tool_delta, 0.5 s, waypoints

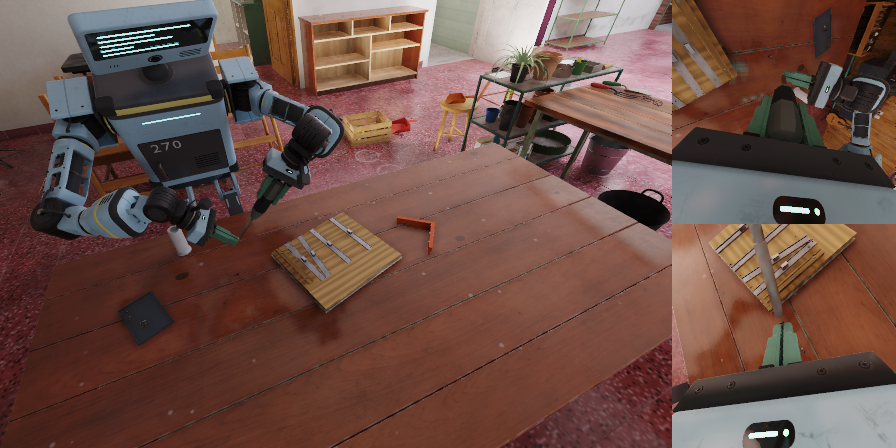R -315 638 667, 68 72 11, 16 0 -99, 2. L -193 498 685, -61 79 -10, -78 -62 -12, 34. Base. Camera 766, -2 66 75, 100 3 0

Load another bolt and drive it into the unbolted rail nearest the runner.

R515500497500500500498 L500501499501500500466 B500500500
